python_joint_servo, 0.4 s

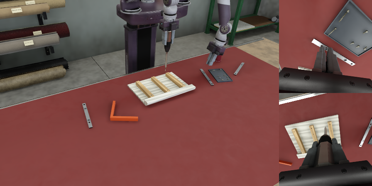R joints -10 21 16 118 0 25 11, 385 -129 1001, 1 0 -100, 1 100 0, 33. L joints 4 43 45 71 33 28 -119, 444 159 826, -5 -26 -96, 99 7 -7, 8. Torso joints 776. Base. Camera 1404 -870 1543, -71 40 -58, 48 88 1
right.servo_j([-0.182, 0.358, 0.282, 2.056, -0.003, 0.437, 0.186])
right.gripper.move(0.033)
left.servo_j([0.070, 0.754, 0.789, 1.245, 0.569, 0.490, -2.078])
left.gripper.move(0.008)
torso.move(0.776)
base.move(0.000, 0.000, 0.000)

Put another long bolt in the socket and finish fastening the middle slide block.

right.servo_j([-0.182, 0.347, 0.279, 2.057, -0.004, 0.450, 0.188])
right.gripper.move(0.000)
left.servo_j([0.072, 0.763, 0.793, 1.214, 0.413, 0.494, -2.370])
left.gripper.move(0.009)
torso.move(0.772)
